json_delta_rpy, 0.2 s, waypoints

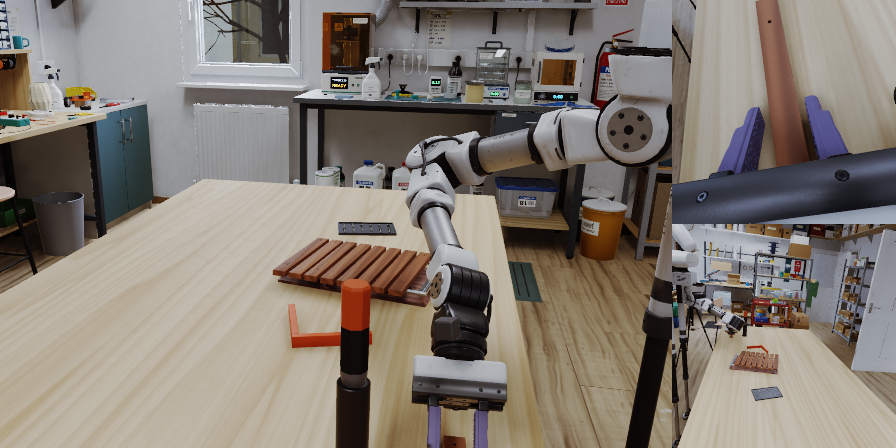R 487 328 20, -1 77 -64, 100 0 0, 39. Base. Camera 533 957 494, 15 -94 -29, -99 -16 1

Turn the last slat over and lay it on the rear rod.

{"arm": {"position": {"x": -0.5, "y": 0.2, "z": 1.2}, "rotation": {"roll": -0.1, "pitch": 0.0, "yaw": 0.0}, "grip": 0.00}, "base": {"forward": -0.3, "left": 0.8, "turn_left": 0.0}}
